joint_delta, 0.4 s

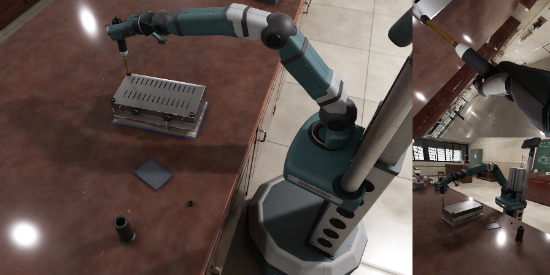R joints -12 37 67 1 -90, 860 135 278, 88 -43 -20, 40 90 -16, 0, tips 36 65 102, 20 36 72, 6 35 70. Torso joints 428. Base. Camera 13 847 944, 34 -53 -78, -84 -53 -1

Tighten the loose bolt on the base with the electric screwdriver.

R500500500500501500t497510494i502508482m501510483 B500500500
